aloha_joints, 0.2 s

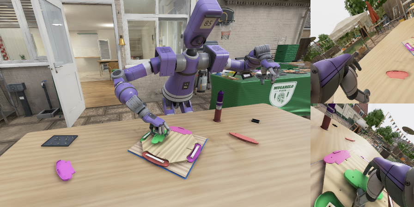R joints 8 76 1 110 108 -36 -54, 422 -306 32, 13 15 -98, 63 75 20, 29, tips 16 17 111, 16 77 112, 6 45 63, -10 43 56. L joints 7 74 47 135 81 -67 17, 428 303 272, 24 -9 -97, -91 32 -26, 41, tips 15 -8 118, 15 -86 119, 6 -43 74, -10 -40 66. Torso joints 368. Base. Camera 1043 -462 464, -91 19 -36, 22 98 -3
[0.129, 1.294, 0.822, 2.362, 1.408, -1.163, 0.298, 0.43, 0.015, -0.008, 0.118, 0.015, -0.086, 0.119, 0.006, -0.043, 0.074, -0.010, -0.040, 0.066, 0.147, 1.324, 0.015, 1.925, 1.893, -0.629, -0.941, 0.31, 0.016, 0.017, 0.111, 0.016, 0.077, 0.112, 0.006, 0.045, 0.063, -0.010, 0.043, 0.056, 0.368, 0.000, 0.000, 0.000]

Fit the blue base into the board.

[0.129, 1.295, 0.822, 2.364, 1.405, -1.163, 0.302, 0.43, 0.015, -0.008, 0.118, 0.015, -0.086, 0.119, 0.006, -0.044, 0.073, -0.010, -0.040, 0.066, -0.039, 1.332, 0.157, 1.962, 1.866, -0.530, -0.861, 0.14, 0.016, 0.028, 0.109, 0.018, 0.064, 0.108, 0.006, 0.045, 0.063, -0.010, 0.043, 0.056, 0.368, 0.000, 0.000, 0.000]
